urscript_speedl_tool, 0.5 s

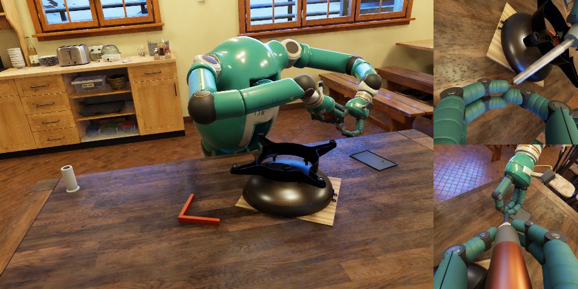R 371 392 1019, 58 65 49, 79 -30 -54, 18, tips 0 -19 146, 12 16 146, -12 18 146. L 439 481 1079, -56 69 -45, -82 -55 17, 0, tips 0 5 128, 12 -4 130, -12 -5 129. Base. Camera 614, -3 41 91, 100 8 0

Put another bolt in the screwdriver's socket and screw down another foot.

speedl(in_tool([0.000, 0.000, 0.000, 0.00, 0.00, 0.00]), a=5) # right
rq_move(249) # right
set_thumb([0.000, 0.000, 0.000]) # right
set_index([0.000, 0.000, 0.000]) # right
set_middle([0.000, 0.000, 0.000]) # right
speedl(in_tool([0.000, 0.000, 0.000, 0.00, 0.00, 0.00]), a=5) # left
rq_move(237) # left
set_thumb([0.000, 0.018, 0.004]) # left
set_index([0.000, -0.018, 0.003]) # left
set_middle([0.000, -0.020, 0.005]) # left
set_base([0.000, 0.000, 0.000])
